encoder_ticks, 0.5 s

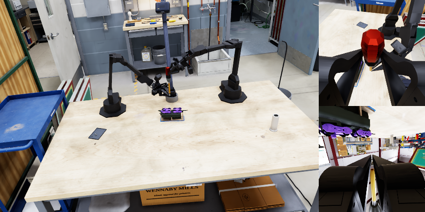R joints 99 12 128 -106 62 -39, 165 -34 137, 76 62 -21, -63 77 0, 2. L joints 74 -4 95 14 35 162, 173 -21 314, 9 -82 -56, -99 -10 -2, 30. Camera 1719 -132 1003, -85 1 -52, 7 99 -9
3174,2186,3504,838,2750,1601,2,2889,1999,3126,2204,2446,3890,30

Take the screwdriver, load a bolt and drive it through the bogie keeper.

3174,2186,3504,838,2750,1601,0,2891,1999,3137,2206,2432,3887,20
